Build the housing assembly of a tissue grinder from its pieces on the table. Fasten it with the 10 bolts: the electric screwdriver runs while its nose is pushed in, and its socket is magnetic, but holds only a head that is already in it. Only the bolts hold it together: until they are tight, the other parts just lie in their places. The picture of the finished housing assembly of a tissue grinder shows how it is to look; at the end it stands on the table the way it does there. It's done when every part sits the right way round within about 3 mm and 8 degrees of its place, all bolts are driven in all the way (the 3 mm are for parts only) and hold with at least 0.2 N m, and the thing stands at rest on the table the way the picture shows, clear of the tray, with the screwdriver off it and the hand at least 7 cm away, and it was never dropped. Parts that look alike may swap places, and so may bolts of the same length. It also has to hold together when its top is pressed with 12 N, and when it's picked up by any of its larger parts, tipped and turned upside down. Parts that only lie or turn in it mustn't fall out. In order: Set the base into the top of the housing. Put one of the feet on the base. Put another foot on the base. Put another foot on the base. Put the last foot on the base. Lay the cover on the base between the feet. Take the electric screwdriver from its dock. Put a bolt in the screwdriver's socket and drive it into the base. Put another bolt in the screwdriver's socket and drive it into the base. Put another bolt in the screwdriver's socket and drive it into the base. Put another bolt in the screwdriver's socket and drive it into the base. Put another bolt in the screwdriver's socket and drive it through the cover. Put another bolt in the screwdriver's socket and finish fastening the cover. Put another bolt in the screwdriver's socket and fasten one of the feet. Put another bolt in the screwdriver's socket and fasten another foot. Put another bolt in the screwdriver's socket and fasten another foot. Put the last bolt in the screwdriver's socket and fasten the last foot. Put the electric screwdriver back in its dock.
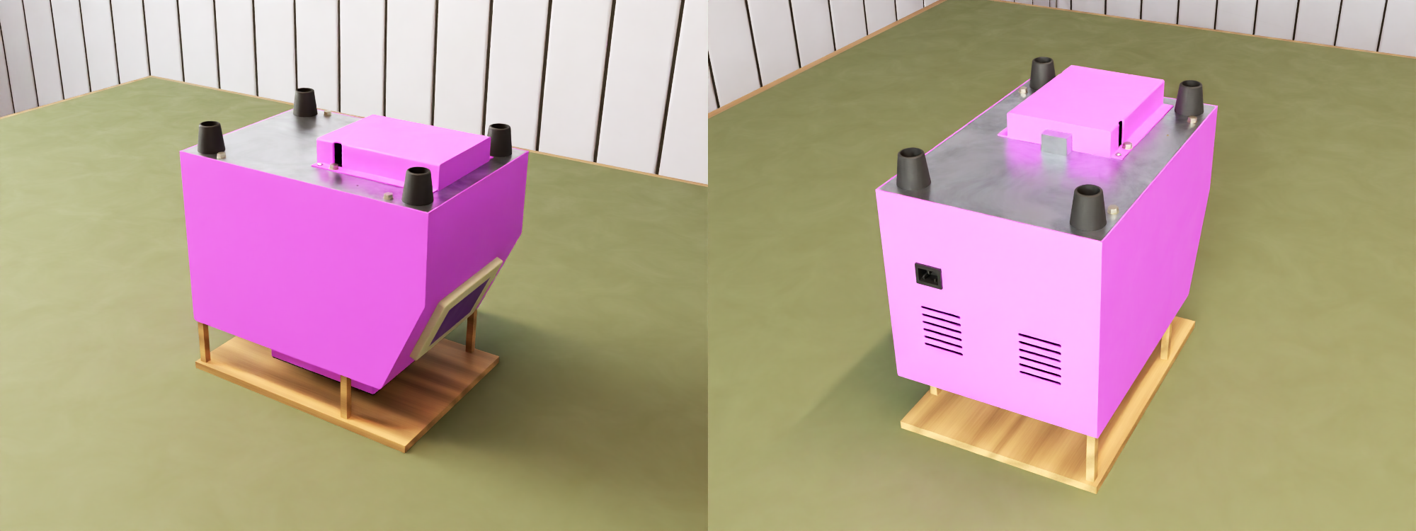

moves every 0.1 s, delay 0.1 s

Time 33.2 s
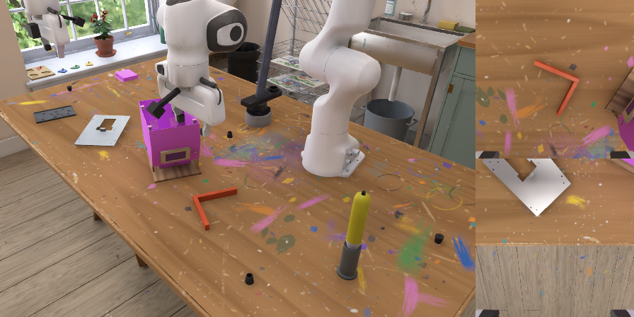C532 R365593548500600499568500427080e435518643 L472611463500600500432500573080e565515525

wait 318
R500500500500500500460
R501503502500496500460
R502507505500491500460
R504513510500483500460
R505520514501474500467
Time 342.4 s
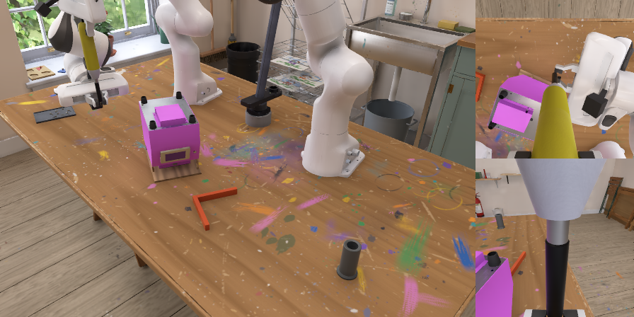C532 R402621520550515415414499449012e426525628 L401571519501600501431500573034e519534520

R500509500
R500508500
R500506500 L500499500
hold
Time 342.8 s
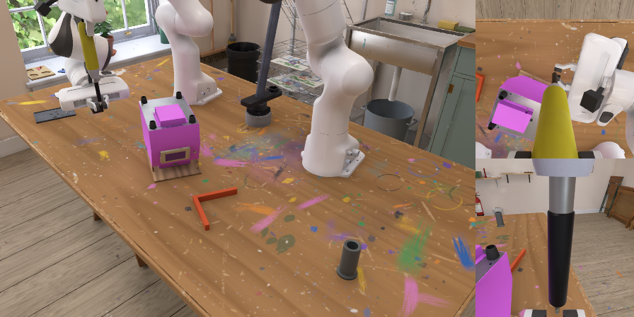C532 R402624520550515415414499449012e425527626 L401571519501600501431500573034e519534520

hold
hold
hold
hold
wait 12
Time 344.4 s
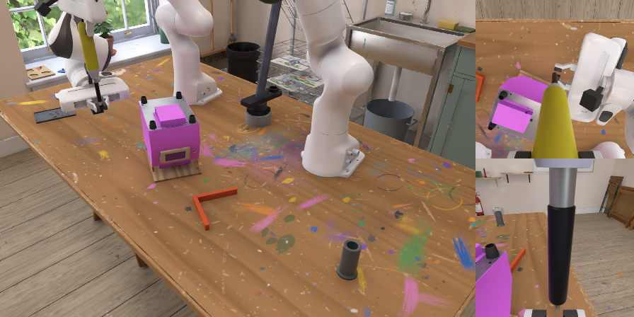C532 R402625520550515415414499449012e424527625 L401571519501600501431500573034e519534520

hold
hold
hold
hold
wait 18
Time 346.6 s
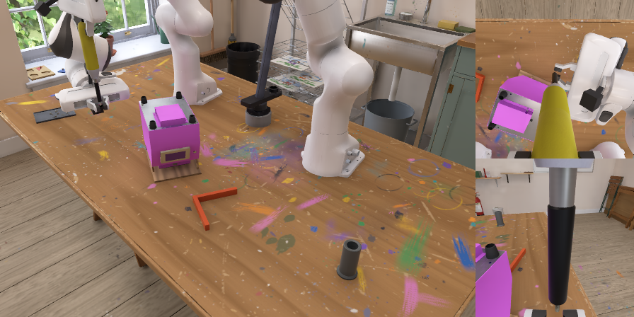C532 R402625520550515415414499449012e424527625 L401571519501600501431500573034e519534520

R498501504 L500498500500506500500
R494503510500500500503 L500496500500514500500
R489506518501500500500 L502494499500521500500
R486509523502500501500 L505494498500526500500
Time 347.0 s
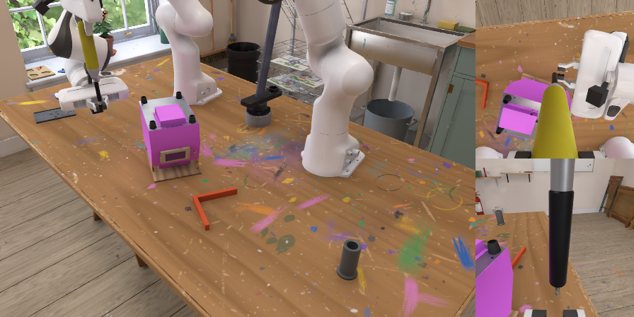C532 R400626523550516415414499449014e424527626 L401570519501600501443500582034e519534520

R482511526503499504497 L510497497500530500500
R480512527505499508500 L515500497500532500500
R475515531508498512500 L522502496500533500500
R469518536511498514500 L528502494500532500500
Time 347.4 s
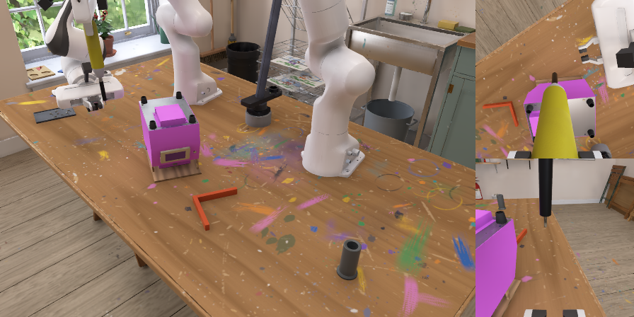C532 R393631534549525416414495448012e422526629 L406570518501600501486500599034e523531519

R466521540513497515500 L534503492500526500500
R465521542513497516500 L541505490499517500500
R465520542513497516500 L545505490499509500500
R467518541513496515503 L545503491
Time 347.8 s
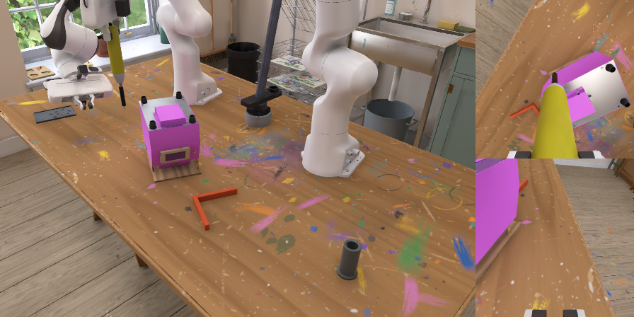C532 R378639552544550425419486443012e422525633 L422573514501600500520500598034e539522522

R469518540513495515500 L538504492
R468520541514495515497 L527508493
R467522542514495515500 L516508495500500499500
R466522543514495515500 L506503498
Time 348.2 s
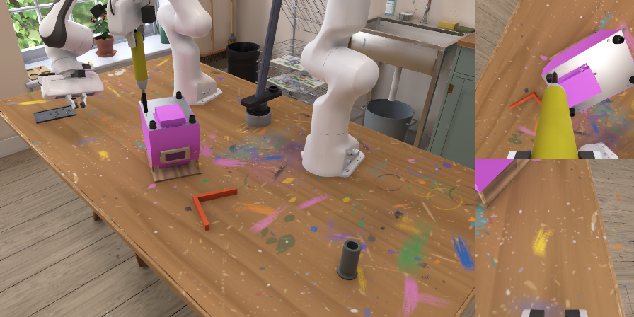C532 R365647570536571440427482435014e420524635 L436576511501600500521500598034e554517528

R467522543514494514500
R467522543515494514500 L500499501
R467522542515494513500
R467519539515494513500e492509488
